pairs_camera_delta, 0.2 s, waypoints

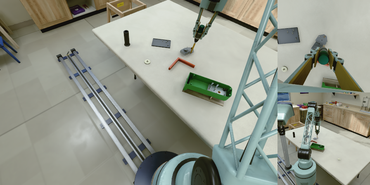R 395 -384 851, -1 54 84, 91 35 -21, 33. Base. Head 2 57. Camera 664, 0 -55 -84

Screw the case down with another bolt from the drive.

position x=-1 y=+0 z=+1 rotation rx=-0.3 ry=+7.9 rz=+11.1 grip=-32 | base forward=+0 left=+0 turn_left=+0.0
